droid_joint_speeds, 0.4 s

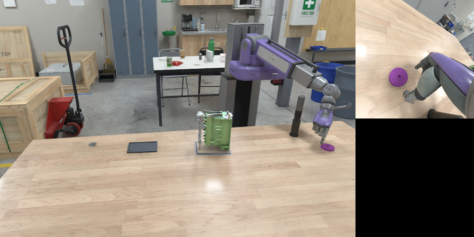R joints -21 74 101 -35 -60 77, 663 143 52, -1 4 -100, 75 -67 -4, 43, tips 15 5 122, 15 90 122, 6 36 87, -8 31 78, -18 32 70. Torso joints 679. Base. Camera 1661 -678 659, -90 9 -42, 11 99 -1

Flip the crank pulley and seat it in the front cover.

[0.05, -0.01, -0.036, 0.18, 0.41, -0.65, 0.54, 0.000, 0.000, 0.000, 0.000, 0.000, 0.000, 0.000, 0.000, 0.000, 0.000, 0.000, 0.000, 0.000, 0.000, 0.000, 0.000, 0.000, 0.000, 0.000]
